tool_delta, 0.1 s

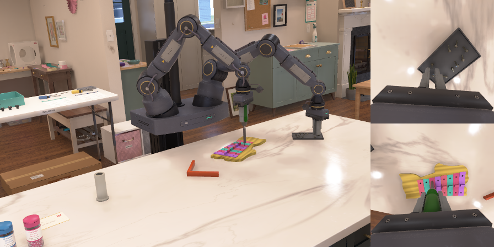R 239 520 1802, 0 100 0, -58 0 -82, 29. L 611 642 1903, 0 100 0, -47 0 88, 12. Base. Camera 1434, -2 28 96, 100 7 0

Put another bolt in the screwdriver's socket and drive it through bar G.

R501500503501500500471 B500500500
